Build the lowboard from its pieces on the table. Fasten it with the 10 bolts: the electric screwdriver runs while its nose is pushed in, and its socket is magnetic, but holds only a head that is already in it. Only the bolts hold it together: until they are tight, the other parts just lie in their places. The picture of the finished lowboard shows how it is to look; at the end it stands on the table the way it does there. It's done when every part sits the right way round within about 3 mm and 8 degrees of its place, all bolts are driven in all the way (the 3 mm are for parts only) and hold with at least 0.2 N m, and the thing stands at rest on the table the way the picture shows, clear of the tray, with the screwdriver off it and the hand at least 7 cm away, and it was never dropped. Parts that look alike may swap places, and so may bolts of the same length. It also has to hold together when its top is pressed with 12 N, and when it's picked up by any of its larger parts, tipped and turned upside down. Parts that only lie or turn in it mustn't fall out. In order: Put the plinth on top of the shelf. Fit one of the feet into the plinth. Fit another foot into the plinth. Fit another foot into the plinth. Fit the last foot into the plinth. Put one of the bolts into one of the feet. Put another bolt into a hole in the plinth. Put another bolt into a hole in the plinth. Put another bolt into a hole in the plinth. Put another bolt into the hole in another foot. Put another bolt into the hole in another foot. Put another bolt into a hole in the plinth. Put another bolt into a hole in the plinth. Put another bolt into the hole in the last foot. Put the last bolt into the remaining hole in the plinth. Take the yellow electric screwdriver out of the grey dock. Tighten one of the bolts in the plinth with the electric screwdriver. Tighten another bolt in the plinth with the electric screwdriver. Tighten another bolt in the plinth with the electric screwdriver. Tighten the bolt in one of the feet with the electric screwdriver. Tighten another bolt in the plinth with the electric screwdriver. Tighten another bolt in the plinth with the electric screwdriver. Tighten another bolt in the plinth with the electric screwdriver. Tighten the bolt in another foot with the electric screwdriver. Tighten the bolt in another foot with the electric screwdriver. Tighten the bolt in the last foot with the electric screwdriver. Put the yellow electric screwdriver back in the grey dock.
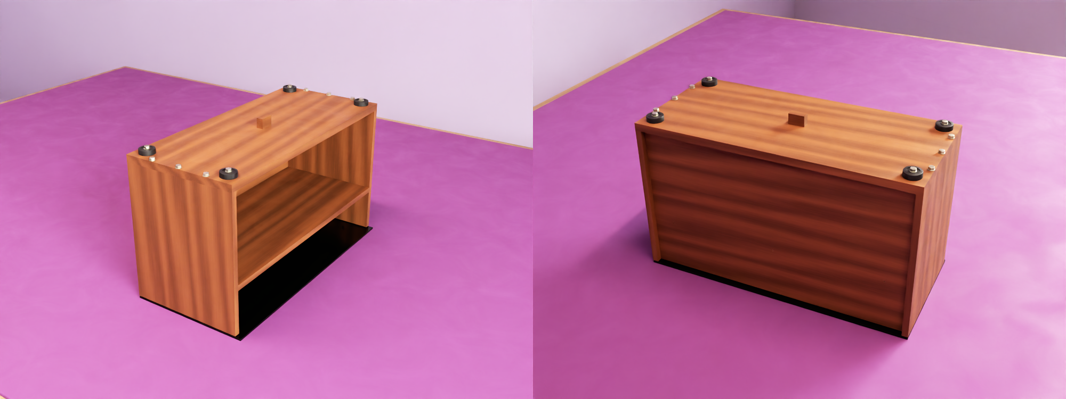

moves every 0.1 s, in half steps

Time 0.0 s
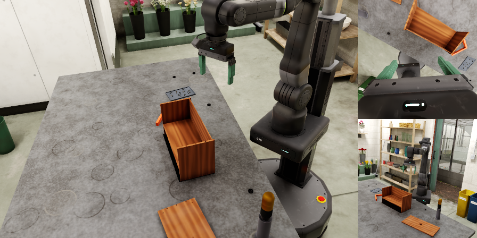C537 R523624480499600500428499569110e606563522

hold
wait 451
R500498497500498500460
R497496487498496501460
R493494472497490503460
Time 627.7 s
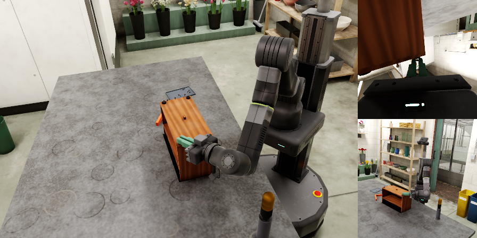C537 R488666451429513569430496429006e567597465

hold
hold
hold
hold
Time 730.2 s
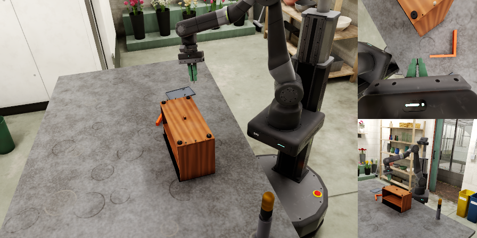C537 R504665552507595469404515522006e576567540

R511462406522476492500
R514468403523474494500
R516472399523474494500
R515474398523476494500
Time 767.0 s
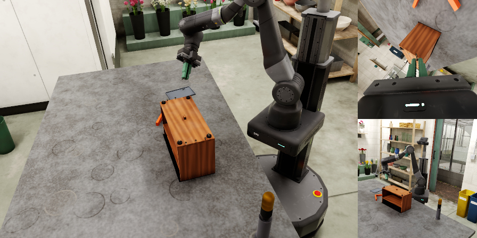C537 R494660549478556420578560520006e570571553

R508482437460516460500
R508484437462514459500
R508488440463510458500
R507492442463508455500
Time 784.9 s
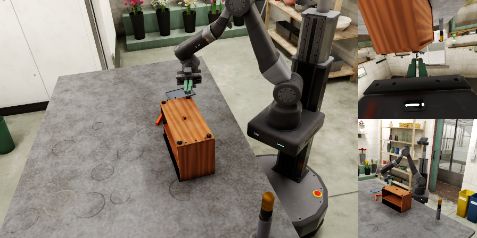C537 R497662523492514401599493491006e554579555

hold
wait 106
R502500499
R502504499
R502506499
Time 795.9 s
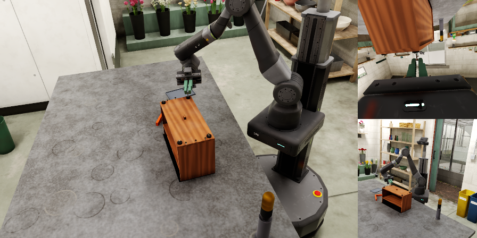C537 R497662523492514401599493491006e554579555

R502506499
R502506499
hold
R502502499
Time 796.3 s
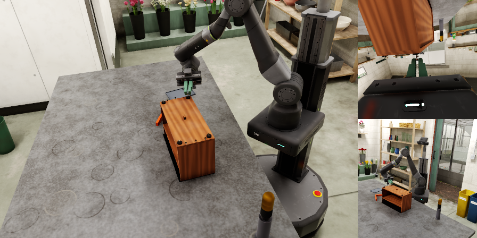C537 R497663523492513401599493491006e553580555

hold
hold
hold
hold
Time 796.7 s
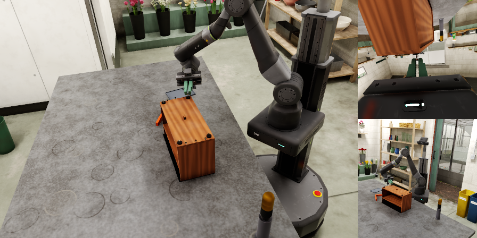C537 R497663523492513401599493491006e553580555

hold
hold
hold
hold
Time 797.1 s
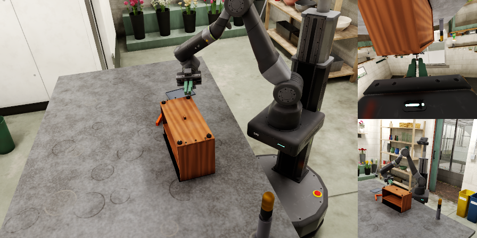C537 R497663523492513401599493491006e553580555

hold
hold
hold
hold
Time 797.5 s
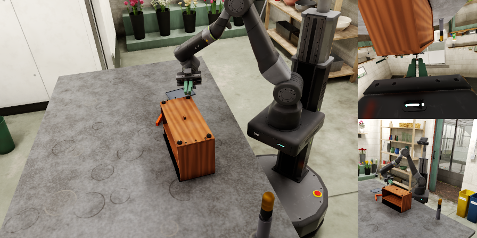C537 R497663523492513401599493491006e553580555

hold
hold
hold
hold
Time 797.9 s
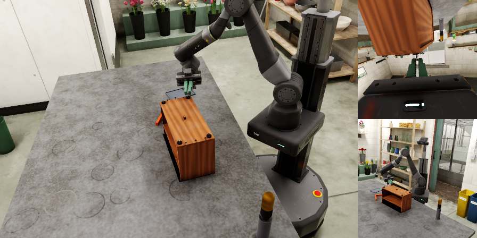C537 R497663523492513401599493491006e553580555

hold
hold
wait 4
R502500499
R503498500
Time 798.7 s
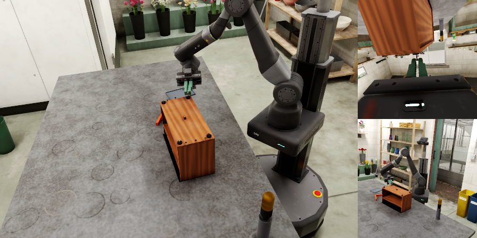C537 R497663523492513401599493491006e553580555

R501498502
R501498502
R501500502
hold
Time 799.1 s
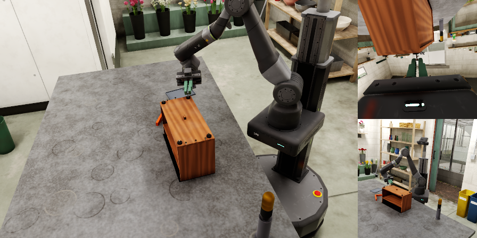C537 R497663523492514401599493491006e553580555

R503502500
R503502497
hold
R500502497
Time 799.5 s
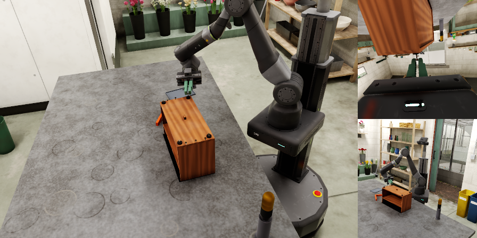C537 R497663523491513401599493490006e553580555

hold
hold
hold
hold
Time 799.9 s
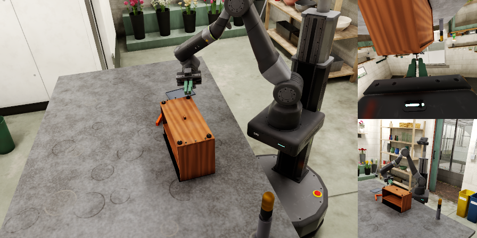C537 R497663523492513401599493491006e553580555

hold
hold
hold
hold
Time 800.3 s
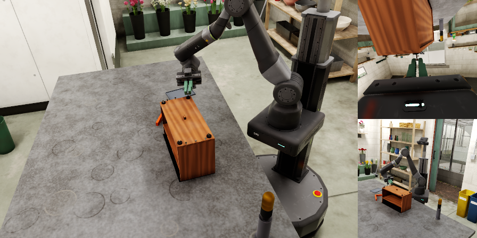C537 R497663523492513401599493491006e553580555

hold
hold
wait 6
R502500499
R502496499
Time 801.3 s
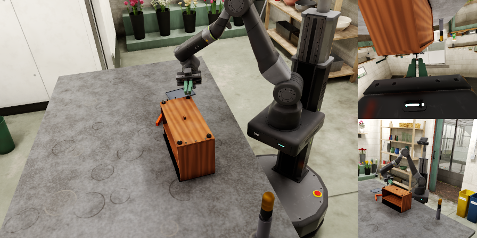C537 R497663523492513401599493491006e553580555

R500492497
R502490496
R503494497
hold
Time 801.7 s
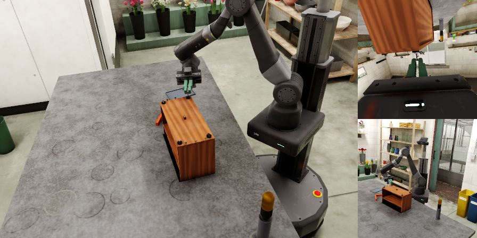C537 R497662523492514401599493491006e554579555

hold
hold
R502498499
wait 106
R502500499
R502504499
R502506499
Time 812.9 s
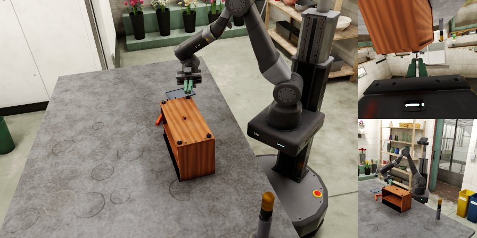C537 R497662523492514401599493491006e554579555

R502506499
R502504499
R502504499
hold
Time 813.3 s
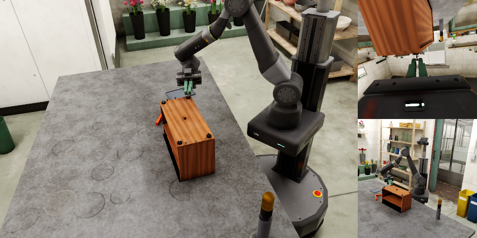C537 R497663523492514401599493491006e553580555

hold
hold
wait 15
R502500499
R503502500
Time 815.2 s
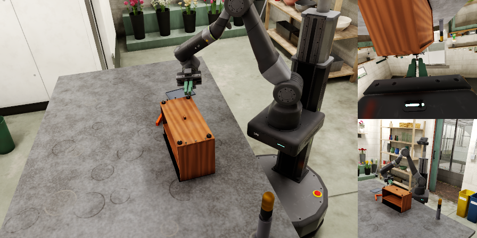C537 R497663523492514401599493491006e553580555

R503504500
R502506499
R500506497
R500506497
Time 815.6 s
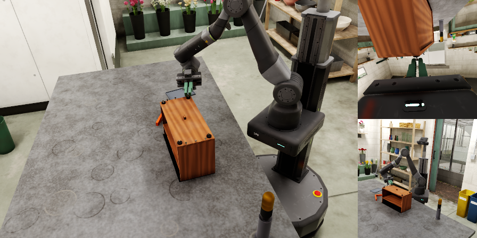C537 R497665523492514401599493491006e552580555

R502504499
R503504500
R501502502
hold
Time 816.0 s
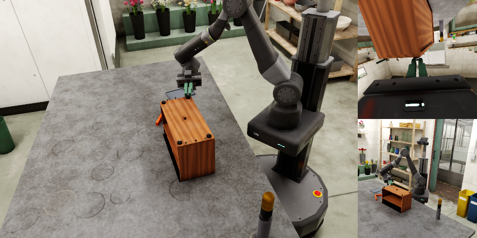C537 R497665523492514401599493491006e551581556

hold
hold
hold
hold
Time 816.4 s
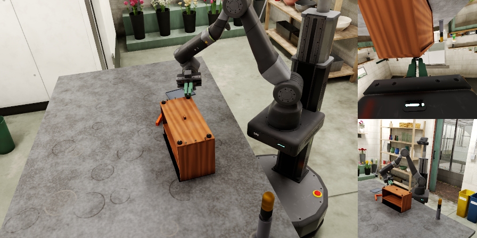C537 R497665523492514401599493491006e551581556

hold
hold
hold
hold
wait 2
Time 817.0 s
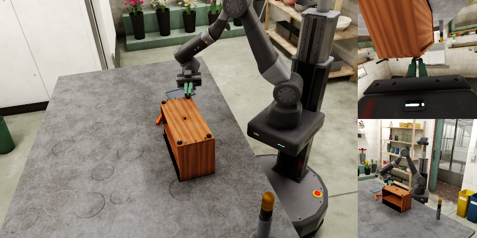C537 R497665523492513401599493491006e551581556

hold
hold
hold
hold
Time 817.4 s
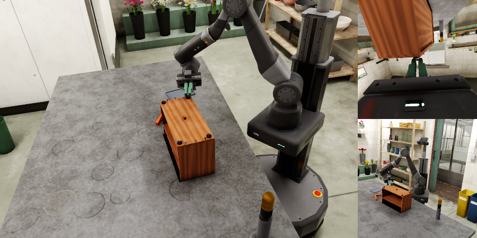C537 R497665523492513401599493491006e551581556

hold
R502500499500500500515
R502500499500500500504
hold
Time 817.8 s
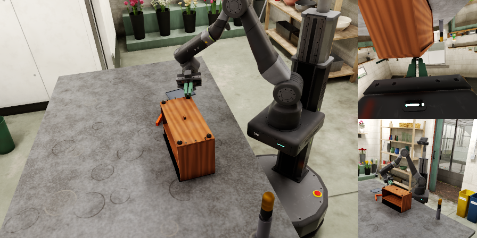C537 R497665523492513401599493491010e551581556

hold
hold
hold
hold
